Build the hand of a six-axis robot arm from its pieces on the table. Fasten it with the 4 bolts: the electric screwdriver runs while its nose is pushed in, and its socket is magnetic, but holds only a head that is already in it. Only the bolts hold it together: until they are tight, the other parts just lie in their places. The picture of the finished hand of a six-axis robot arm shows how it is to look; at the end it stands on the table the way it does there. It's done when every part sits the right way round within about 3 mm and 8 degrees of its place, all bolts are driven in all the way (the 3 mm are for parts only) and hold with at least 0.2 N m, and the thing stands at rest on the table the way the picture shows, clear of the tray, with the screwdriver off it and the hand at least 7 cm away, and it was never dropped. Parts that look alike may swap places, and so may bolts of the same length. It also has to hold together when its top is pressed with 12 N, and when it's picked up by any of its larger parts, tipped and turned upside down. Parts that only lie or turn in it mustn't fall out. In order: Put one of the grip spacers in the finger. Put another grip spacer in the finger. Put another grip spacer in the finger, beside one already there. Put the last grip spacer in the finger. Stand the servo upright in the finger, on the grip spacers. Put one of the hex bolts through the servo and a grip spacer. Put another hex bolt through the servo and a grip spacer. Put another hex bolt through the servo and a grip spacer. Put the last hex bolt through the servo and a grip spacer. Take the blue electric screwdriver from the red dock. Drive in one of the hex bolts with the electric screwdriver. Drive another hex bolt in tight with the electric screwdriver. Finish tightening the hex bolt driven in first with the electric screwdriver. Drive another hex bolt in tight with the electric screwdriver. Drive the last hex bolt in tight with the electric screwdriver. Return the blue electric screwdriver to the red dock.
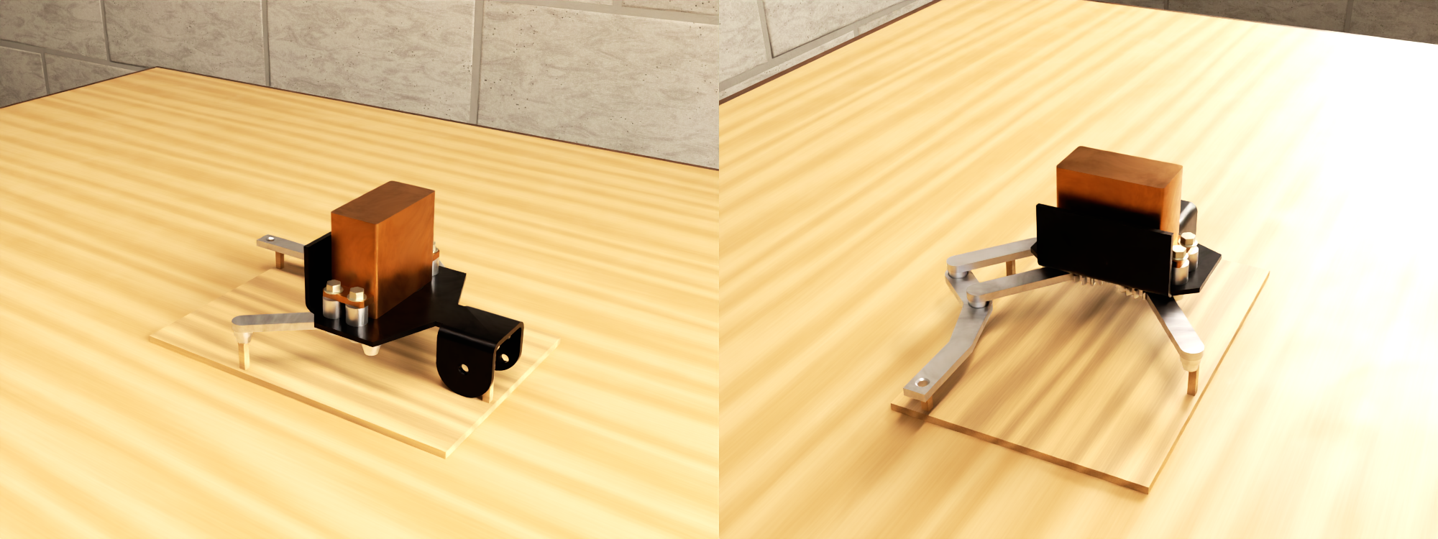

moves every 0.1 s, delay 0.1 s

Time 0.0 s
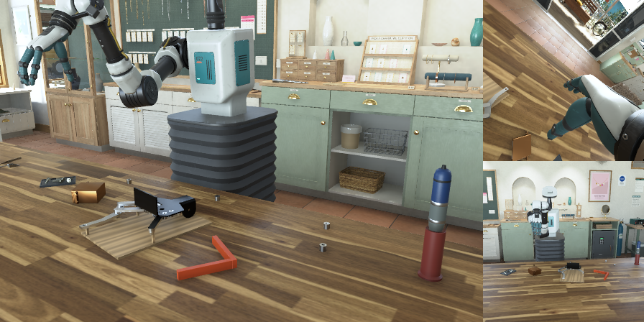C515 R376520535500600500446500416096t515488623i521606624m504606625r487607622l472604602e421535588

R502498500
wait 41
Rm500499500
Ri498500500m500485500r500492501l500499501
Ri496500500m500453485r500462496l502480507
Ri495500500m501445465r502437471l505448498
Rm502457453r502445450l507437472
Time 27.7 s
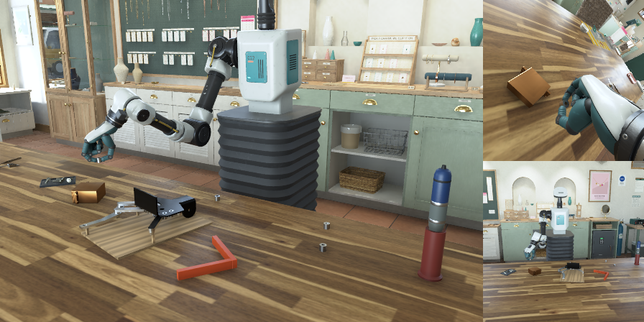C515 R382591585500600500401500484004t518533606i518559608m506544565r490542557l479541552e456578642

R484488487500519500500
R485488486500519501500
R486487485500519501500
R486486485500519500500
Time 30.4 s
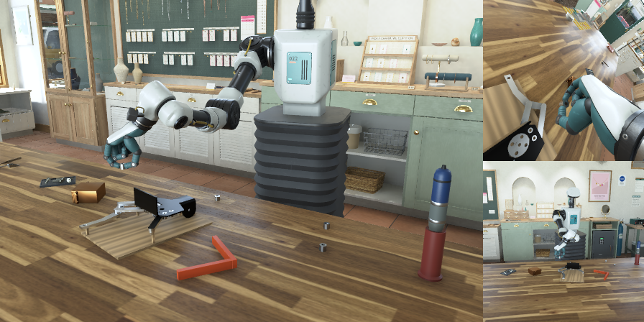C515 R428581524499600501402499521004t518533606i518559608m506544565r490542557l479541552e491553587

B498514513
hold
hold
hold
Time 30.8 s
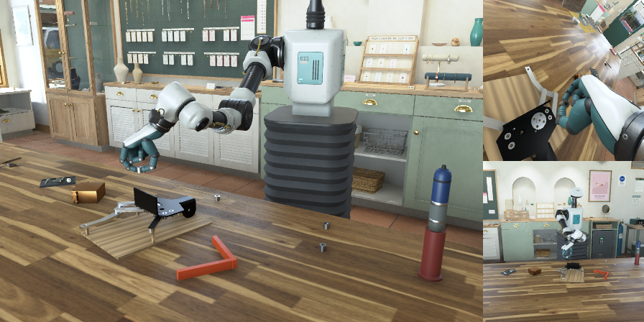C515 R433581521500600500402500519004t518533606i518559608m506544565r490542557l479541552e495552585

hold
hold
hold
hold
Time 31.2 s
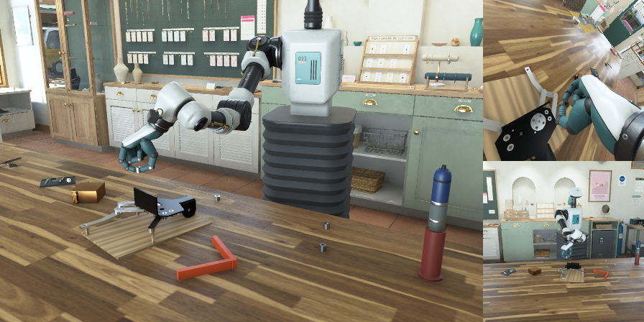C515 R433581521500600500402500519004t518533606i518559608m506544565r490542557l479541552e496552584

hold
hold
hold
hold
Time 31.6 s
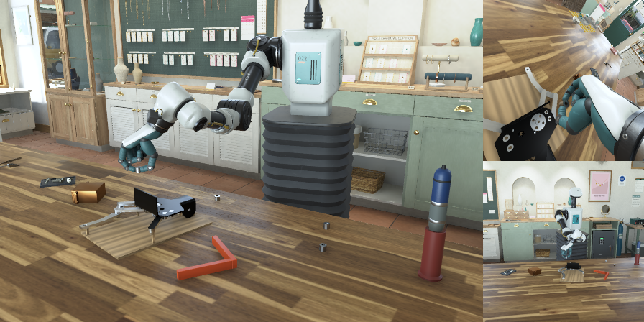C515 R433581521500600500402500519004t518533606i518559608m506544565r490542557l479541552e496552585

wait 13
Ri501495497
R502503500
R503512500
R504521500
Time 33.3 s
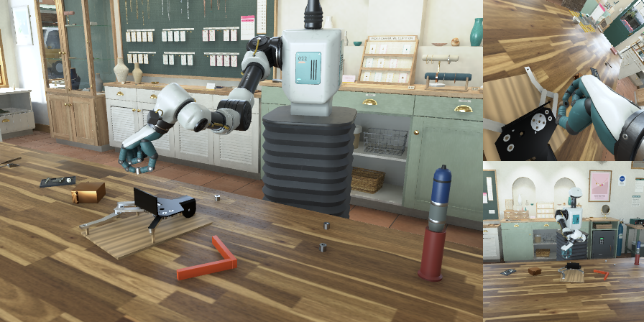C515 R433584521500600500402500519004t518533606i518559608m506544565r490542557l479541552e496553585

R504525500
R504526501
R504524502
R503520502
